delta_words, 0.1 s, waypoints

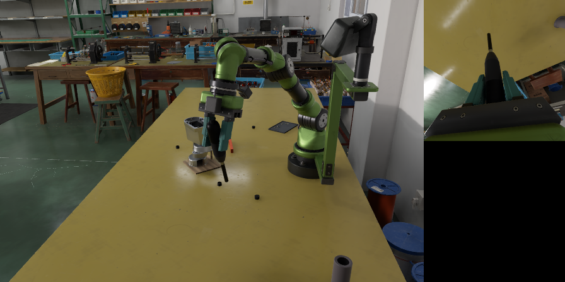R -4 332 762, -18 96 -21, 83 4 -56, 37. Camera 648, -1 39 92, 100 4 0

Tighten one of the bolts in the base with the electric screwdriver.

R left 30 up 7 away 40 tipaway 2 cw 13 tipleft 1 close 10
